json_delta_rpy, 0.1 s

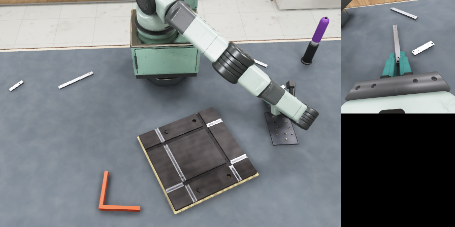R 186 401 20, -81 -24 -53, -28 96 0, 14. Camera 1001 -31 1071, -58 3 -81, 5 100 0

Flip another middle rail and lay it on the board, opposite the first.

{"arm": {"position": {"x": -0.4, "y": -0.2, "z": 5.3}, "rotation": {"roll": 0.4, "pitch": -1.3, "yaw": 0.0}, "grip": 0.11}}
